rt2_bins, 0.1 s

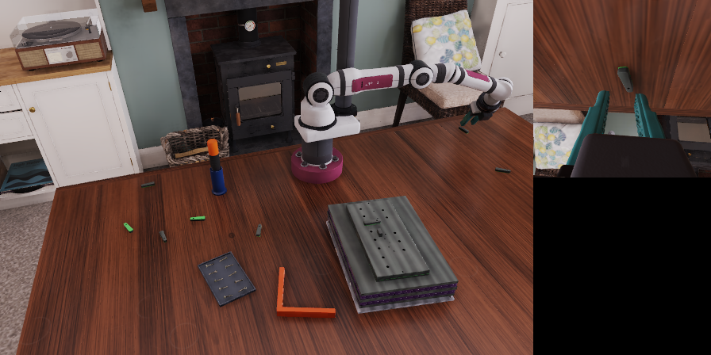R -46 598 803, -58 13 -81, -17 -98 -4, 27. Camera 1127 -416 1604, -79 17 -59, 25 97 -5

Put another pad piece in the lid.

0 128 128 127 128 128 128 170
